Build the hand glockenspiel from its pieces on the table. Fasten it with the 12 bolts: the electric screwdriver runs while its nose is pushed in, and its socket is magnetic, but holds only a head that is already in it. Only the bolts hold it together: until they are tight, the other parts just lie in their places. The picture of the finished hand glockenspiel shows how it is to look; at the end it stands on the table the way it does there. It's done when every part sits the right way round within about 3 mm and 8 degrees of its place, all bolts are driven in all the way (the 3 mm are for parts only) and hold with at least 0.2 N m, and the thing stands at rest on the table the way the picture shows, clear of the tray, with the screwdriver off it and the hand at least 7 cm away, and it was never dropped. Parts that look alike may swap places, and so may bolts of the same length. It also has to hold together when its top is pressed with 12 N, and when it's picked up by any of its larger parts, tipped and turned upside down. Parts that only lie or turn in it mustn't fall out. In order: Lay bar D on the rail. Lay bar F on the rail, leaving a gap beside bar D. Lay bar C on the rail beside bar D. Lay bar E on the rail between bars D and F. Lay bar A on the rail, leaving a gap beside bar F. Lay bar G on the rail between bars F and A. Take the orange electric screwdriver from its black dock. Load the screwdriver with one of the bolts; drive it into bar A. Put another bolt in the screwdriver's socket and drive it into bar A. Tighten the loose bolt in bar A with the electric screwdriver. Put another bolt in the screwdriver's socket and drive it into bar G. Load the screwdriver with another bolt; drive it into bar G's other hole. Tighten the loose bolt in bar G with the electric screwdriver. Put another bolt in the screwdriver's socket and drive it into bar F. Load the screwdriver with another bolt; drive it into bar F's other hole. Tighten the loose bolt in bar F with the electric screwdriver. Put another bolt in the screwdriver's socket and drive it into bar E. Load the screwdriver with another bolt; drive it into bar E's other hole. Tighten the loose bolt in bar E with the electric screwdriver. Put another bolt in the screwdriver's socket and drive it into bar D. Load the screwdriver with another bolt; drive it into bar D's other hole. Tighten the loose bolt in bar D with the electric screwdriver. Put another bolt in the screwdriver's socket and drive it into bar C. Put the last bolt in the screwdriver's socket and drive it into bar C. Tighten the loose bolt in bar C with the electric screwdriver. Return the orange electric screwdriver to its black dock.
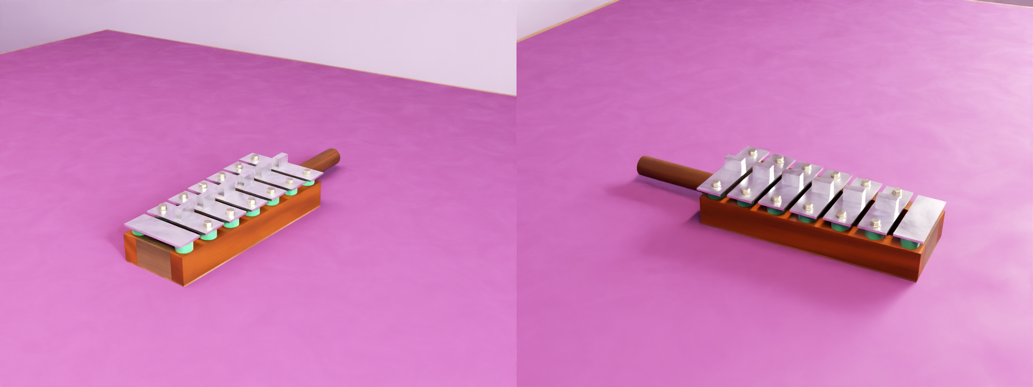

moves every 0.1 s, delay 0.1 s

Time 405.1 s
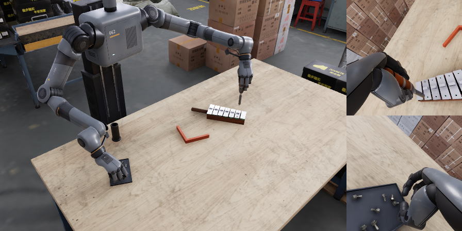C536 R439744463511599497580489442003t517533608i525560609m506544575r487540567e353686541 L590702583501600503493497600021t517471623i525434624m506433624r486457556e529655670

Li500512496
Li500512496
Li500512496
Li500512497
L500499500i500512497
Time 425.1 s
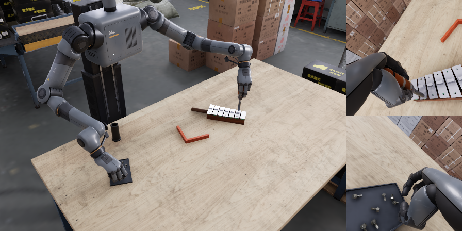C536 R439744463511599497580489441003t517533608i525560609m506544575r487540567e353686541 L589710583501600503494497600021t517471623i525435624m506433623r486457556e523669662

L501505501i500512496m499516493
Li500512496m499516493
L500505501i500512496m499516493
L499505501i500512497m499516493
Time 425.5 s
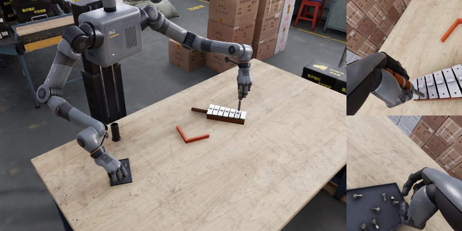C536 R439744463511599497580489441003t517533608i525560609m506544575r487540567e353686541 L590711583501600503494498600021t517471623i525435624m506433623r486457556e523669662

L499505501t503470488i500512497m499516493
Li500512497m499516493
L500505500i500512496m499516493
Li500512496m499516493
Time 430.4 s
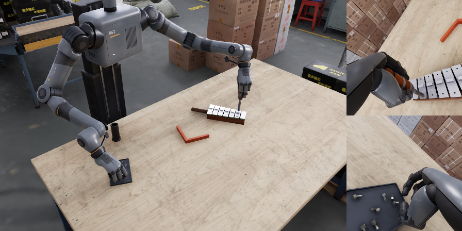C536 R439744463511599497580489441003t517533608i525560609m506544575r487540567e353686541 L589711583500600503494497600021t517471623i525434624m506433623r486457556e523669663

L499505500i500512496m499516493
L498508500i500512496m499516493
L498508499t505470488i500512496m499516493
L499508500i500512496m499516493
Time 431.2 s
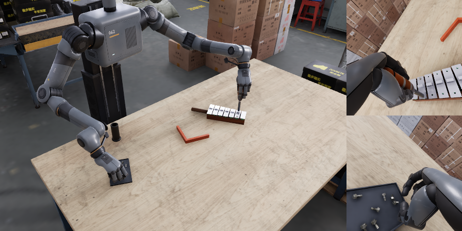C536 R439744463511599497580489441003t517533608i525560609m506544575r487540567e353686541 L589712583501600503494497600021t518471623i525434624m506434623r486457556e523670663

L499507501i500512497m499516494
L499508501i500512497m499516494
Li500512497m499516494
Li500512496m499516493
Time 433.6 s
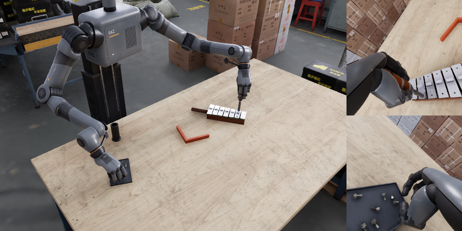C536 R439744463511599497580489441003t517533608i525560609m506544575r487540567e353686541 L589712583501600502494498600020t516471623i525436624m506433623r486457556e522670661

Li501510497m499517493
Li501510497m499517493
Li501510497m499517493
Li501510497m499517493
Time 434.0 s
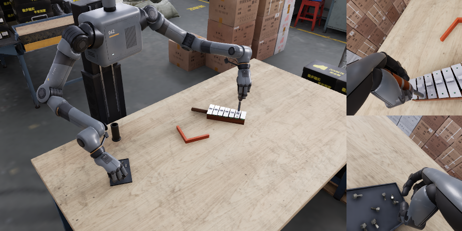C536 R439744463511599497580489441003t517533608i525560609m506544575r487540567e353686541 L589712583501600502494498600020t516471623i525436624m506433623r486457556e522670661

Li501510497m499517493
Lt504470488i501510497m499517493
Li501510497m499517493
Li501510497m499517493
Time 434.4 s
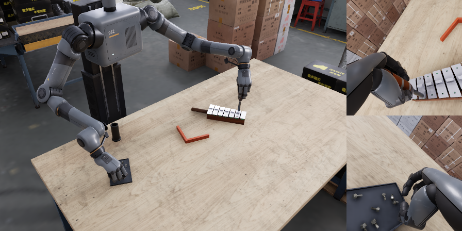C536 R439744463511599497580489441003t517533608i525560609m506544575r487540567e353686541 L589712583501600502494498600020t516471623i525436624m506433623r486457556e522670661

Li501510497m499517493
Li501510497m499517493
Li501510497m499517493
Lt504470488i501510497m499517493
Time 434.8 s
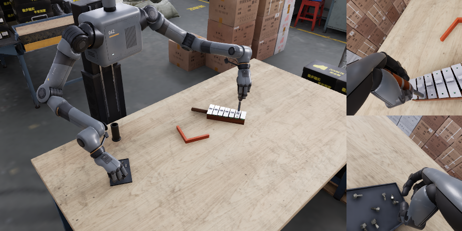C536 R439744463511599497580489441003t517533608i525560609m506544575r487540567e353686541 L589712583501600502494498600020t516471623i525436624m506433623r486457556e522670661

Li501510497m499517493
L501507501i501510497m499517493
L501503501i501510497m499517494
L501500501i501510497m499517494
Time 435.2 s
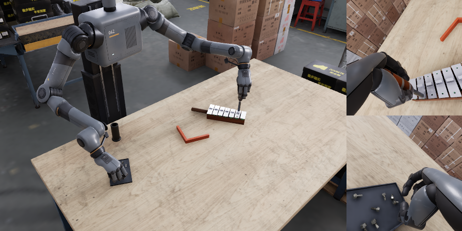C536 R439744463511599497580489441003t517533608i525560609m506544575r487540567e353686541 L589712583500600503494497600020t517471623i525436624m506433623r486457556e522670661

L501498501i501510497
L500499501t502483495i500506499m499510497
Lt500498500i500501500m500501500
Lt500501500i500499500m500499500
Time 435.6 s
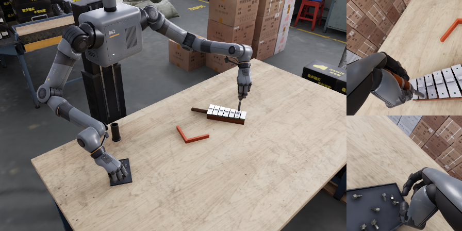C536 R439744463511599497580489441003t517533608i525560609m506544575r487540567e353686541 L589711583500600503494497600022t517472623i525435624m506432624r486457556e522670662

Lt500501500i500499500
Lt500501500i500498500m500498500
Lt500502500i500498500
Lm500498500
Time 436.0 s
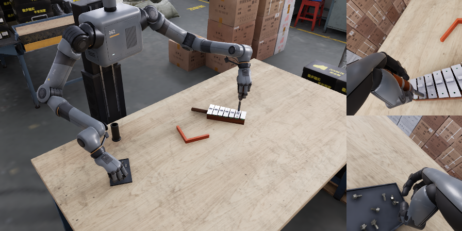C536 R439744463511599497580489441003t517533608i525560609m506544575r487540567e353686541 L589711583500600503494497600027t517474624i525433624m506430624r486457556e522670662

L500500500t500501499
L500499500t500502500i500499500r500501502
L500497500i500498500m500501500r500502506
L501496500499500500500r500503507
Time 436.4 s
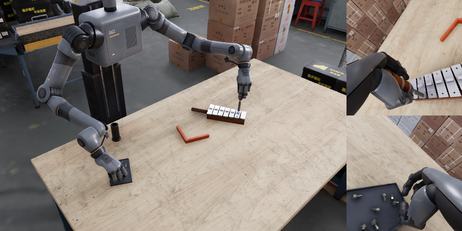C536 R439744463511599497580489441003t517533608i525560609m506544575r487540567e353686541 L589711583500600503494497600030t517477623i525432624m506429624r487459559e523670662

L502498499498500500500i500498500r500501506
L503501499497500500500r500500504
hold
L500502500m500500501r500500502
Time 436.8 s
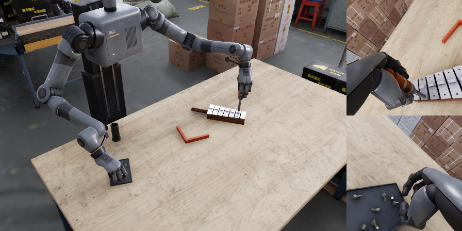C536 R439744463511599497580489441003t517533608i525560609m506544575r487540567e353686541 L590711583500600500494500600031t516477623i526430624m506430624r487460565e522670662

L500503500
L500504500
L500503500
L500503500
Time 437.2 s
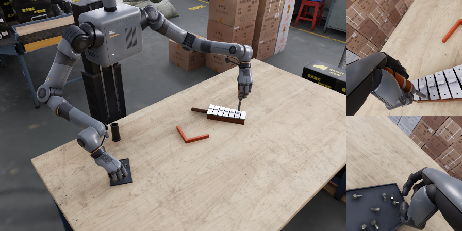C536 R439744463511599497580489441003t517533608i525560609m506544575r487540567e353686541 L590712582500600500494500600031t516477623i526430624m506429625r487460566e522670661

Lt500498500i500501500m500503500
Lt500495500i500504500m500505500
Lm500505500
Lt500501500i500504500m500505500
Li500504501m500501500
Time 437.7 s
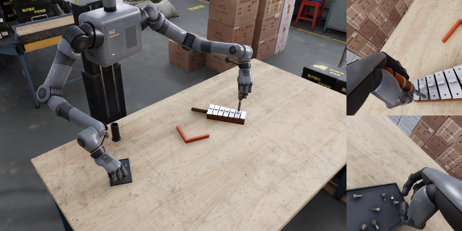C536 R439744463511599497580489441003t517533608i525560609m506544575r487540567e353686541 L590712582500600500494500600026t516476624i525433624m506434625r487460566e522670661

Lt501498499i500499500m500501499
Lt501485497i500503499m500506498r500500499
Lt503473492i499509496m500512495r500500497
Lt504465487i499515495m500516493
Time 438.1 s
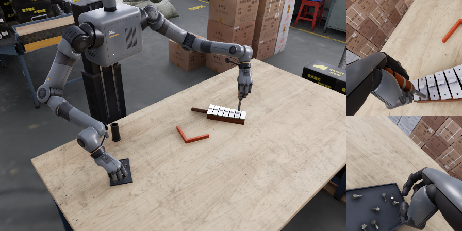C536 R439744463511599497580489441003t517533608i525560609m506544575r487540567e353686541 L590712582500600500494500600023t517474623i525434624m506435625r487460565e522670661

Lr500500497
Lm500516493r500500497
hold
Lr500500497
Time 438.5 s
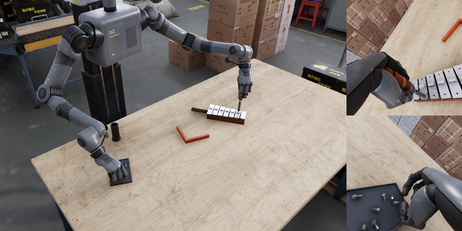C536 R439744463511599497580489441003t517533608i525560609m506544575r487540567e353686541 L590712583500600500494500600022t516473623i525435624m506435624r487460561e522670661

hold
Lr500499497
hold
Lr500499498
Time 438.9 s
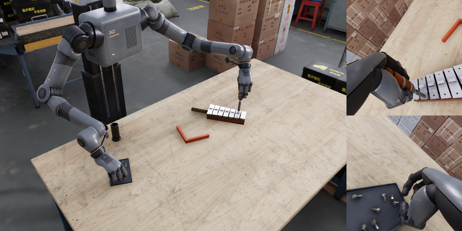C536 R439744463511599497580489441003t517533608i525560609m506544575r487540567e353686541 L590712583500600500494500600022t516473623i525435624m506435624r487459558e522670661

Lr500499499
L499501500r500499499
L494501501498500495500r500499499
L488501503496500490500
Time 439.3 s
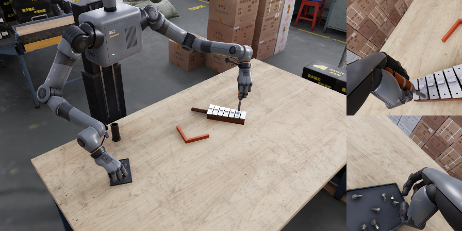C536 R439744463511599497580489441003t517533608i525560609m506544575r487540567e353686541 L590712583503600499494501600022t516473623i525435624m506436624r487458557e521671663

L484502505495500487500
L483503506495500486500
L482504506495500485500i499514495
L482505505494500485500
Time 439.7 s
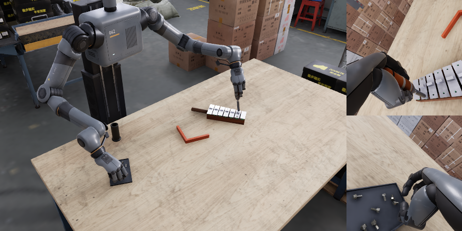C536 R439744463511599497580489441003t517533608i525560609m506544575r487540567e353686541 L584712585524597493495509599022t516473623i525435624m506435624r486457556e512677675

L482506505495500485500
L484506504496500486500
L487504503496501489500
L491502502497501492500
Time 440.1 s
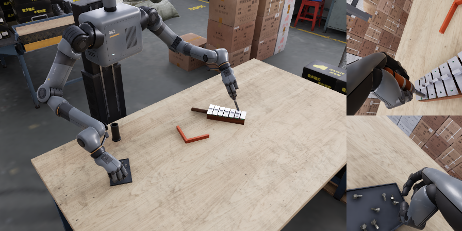C536 R439744463511599497580489441003t517533608i525560609m506544575r487540567e353686541 L578714587543589486497516599022t516473623i525435624m506435624r486457556e500682683

L496499501
L499495500
L503491499500500502500
L505489498501500505500
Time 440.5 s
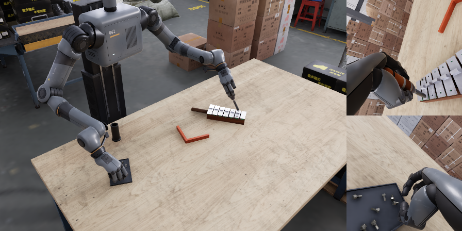C536 R439744463511599497580489441003t517533608i525560609m506544575r487540567e353686541 L577713587545588485498517598022t516473623i525435624m506435624r486457556e500682684

L505490496502500506500
L504492494502500506500
L504490491502500507500
L506487488503500509500
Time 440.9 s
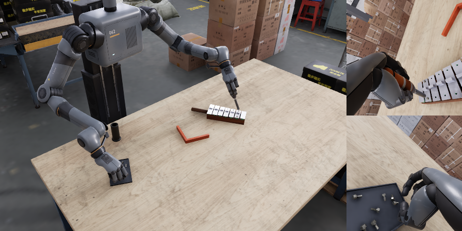C536 R439744463511599497580489441003t517533608i525560609m506544575r487540567e353686541 L579709584536593488496514599022t516473623i525435624m506435624r486457556e506680680

L508486484504500511500
L509485481505500513500
L510486480505500514500
L510488480504500514500
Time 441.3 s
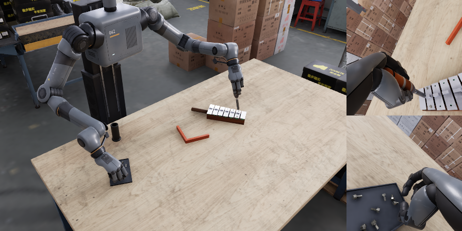C536 R439744463511599497580489441003t517533608i525560609m506544575r487540567e353686541 L583704576518598495495506600022t516473623i525435624m506435624r486457556e518674668

L508491482504500513500
L507493486503500510500
L505498491502500507500
L502503495501499504500
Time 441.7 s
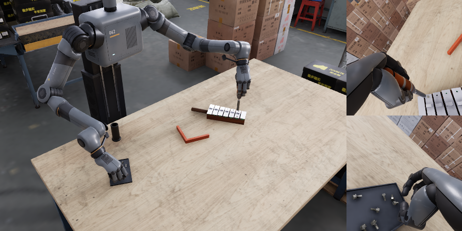C536 R439744463511599497580489441003t517533608i525560609m506544575r487540567e353686541 L586702570501600500494500600022t516473623i525435624m506435624r486457556e524669657

L500503497
L500501499500500500500
hold
hold
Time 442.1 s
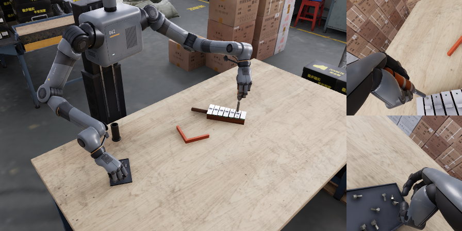C536 R439744463511599497580489441003t517533608i525560609m506544575r487540567e353686541 L586703570500600500494500600022t516473623i525435624m506435624r486457556e525668655

hold
hold
hold
hold
hold
hold
hold
hold
hold
hold
hold
hold
Li499515495
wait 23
L500502500
L500506499501500499500
L500510499
L500511499501500499500
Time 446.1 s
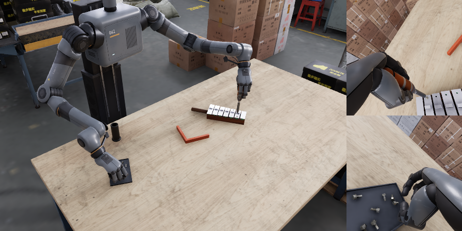C536 R439744463511599497580489441003t517533608i525560609m506544575r487540567e353686541 L586705569500600501494499600022t516473623i525435624m506435624r486457556e524669655

L500510500
L500508500
L500505500
L500503500
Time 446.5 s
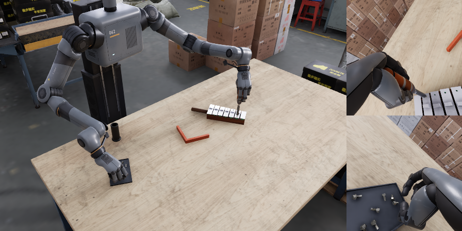C536 R439744463511599497580489441003t517533608i525560609m506544575r487540567e353686541 L586710569501600501494499600022t516473623i525435624m506435624r486457556e523670654

hold
L499500500
L500500500
L501499499
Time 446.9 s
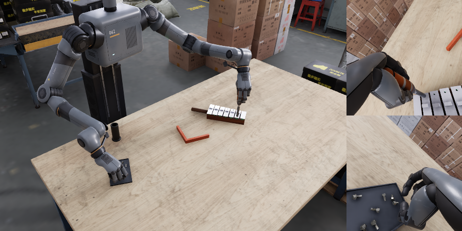C536 R439744463511599497580489441003t517533608i525560609m506544575r487540567e353686541 L586710569501600501494499600022t516473623i525435624m506435624r486457556e523670654

L501499500
L501500501
L500500502
L499500503
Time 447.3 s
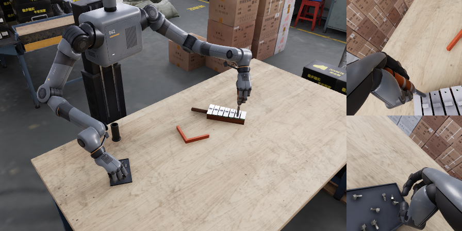C536 R439744463511599497580489441003t517533608i525560609m506544575r487540567e353686541 L586710569501600501494499600021t516473623i525435624m506435624r486457556e524670654

L498500502
L497500500m500515494
L498500499
L499499498
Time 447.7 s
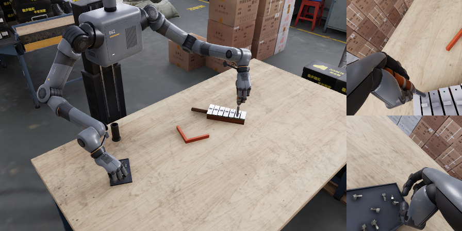C536 R439744463511599497580489441003t517533608i525560609m506544575r487540567e353686541 L586711569501600501494499600022t516473623i525435624m506435624r486457556e523671655

L500499497
hold
L501497499
L502497500
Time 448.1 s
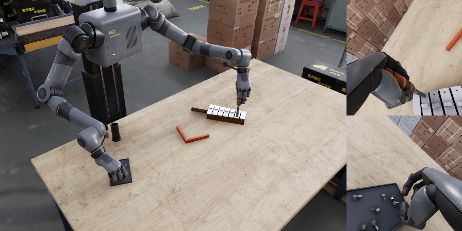C536 R439744463511599497580489441003t517533608i525560609m506544575r487540567e353686541 L586711569501600502494498600022t516473623i525435624m506435625r486457556e523670654

L501498501
L499499501
L499500501
L499500501
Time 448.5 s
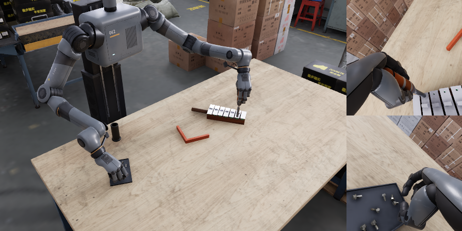C536 R439744463511599497580489441003t517533608i525560609m506544575r487540567e353686541 L586711569501600502494499600022t516473623i525435624m506435625r486457556e523670654

L499501501
hold
L500502500
L500503500
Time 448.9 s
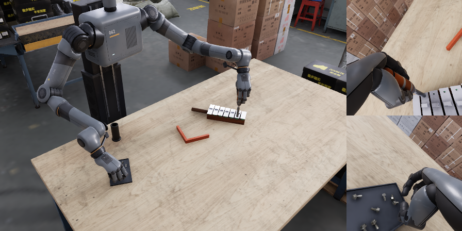C536 R439744463511599497580489441003t517533608i525560609m506544575r487540567e353686541 L586711569501600501494499600021t516473623i525435624m506435625r486457556e523671654

hold
hold
hold
hold
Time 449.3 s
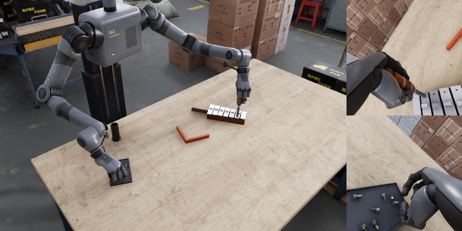C536 R439744463511599497580489441003t517533608i525560609m506544575r487540567e353686541 L586711569501600501494499600021t516473623i525435624m506435625r486457556e523671654

hold
hold
hold
hold
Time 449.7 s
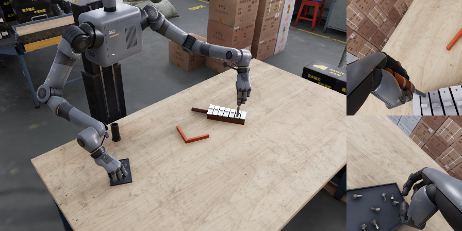C536 R439744463511599497580489441003t517533608i525560609m506544575r487540567e353686541 L586711569501600501494499600021t516473623i525435624m506435625r486457556e523671654

L500504501
L499506501
L499508502
L499508502
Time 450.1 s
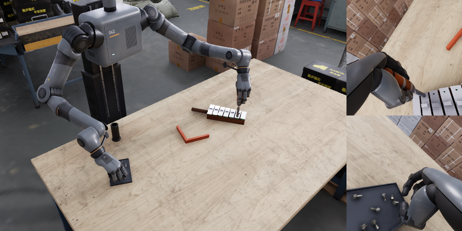C536 R439744463511599497580489441003t517533608i525560609m506544575r487540567e353686541 L586712569502600501494499600021t516473623i525435624m506435625r486457556e523671654

L499508502t504468488
hold
L500508502
hold
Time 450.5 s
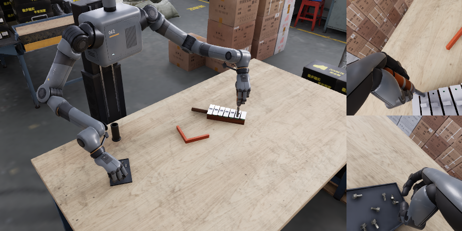C536 R439744463511599497580489441003t517533608i525560609m506544575r487540567e353686541 L586712569502600501494499600021t516473623i525435624m506435624r486457556e523671654

L499508502
hold
L500508501
L500508501
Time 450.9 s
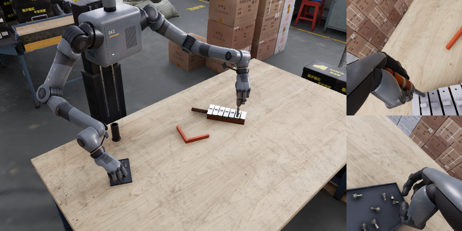C536 R439744463511599497580489441003t517533608i525560609m506544575r487540567e353686541 L586713569502600501494500600021t516473623i525435624m506435624r486457556e523671654

L499509502
Lt496468488i499517495m500512495
Lt494469487m500511495
Li499516495m500514494
